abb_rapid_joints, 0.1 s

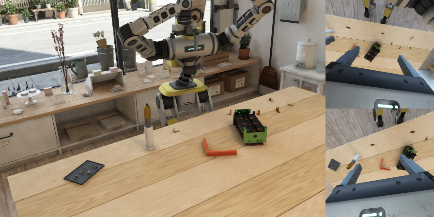R joints 123 39 -75 107 -52 113 -107, 312 -139 413, 0 0 -100, -13 99 0, 110. L joints 141 30 -79 96 -37 116 -90, 258 104 501, 0 0 -100, -13 99 0, 110. Torso joints 367. Base. Camera 1697 -716 760, -87 28 -40, 33 94 -5
T_ROB_R: MoveAbsJ [122.6,38.6,-74.9,107.5,-52.2,113.1,-106.9], vmax, fine, tool0;
T_ROB_R: g_MoveTo 110.0;
T_ROB_L: MoveAbsJ [141.0,30.1,-79.2,95.7,-37.2,115.5,-89.7], vmax, fine, tool0;
T_ROB_L: g_MoveTo 110.0;
Set_torso [367.4];
Set_base [0.0,0.0,0.0];

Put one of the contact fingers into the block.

T_ROB_R: MoveAbsJ [122.8,40.1,-74.7,108.5,-51.7,113.4,-105.9], vmax, fine, tool0;
T_ROB_L: MoveAbsJ [140.6,28.8,-78.9,94.8,-37.7,115.4,-90.6], vmax, fine, tool0;
Set_base [12.7,0.6,4.8];
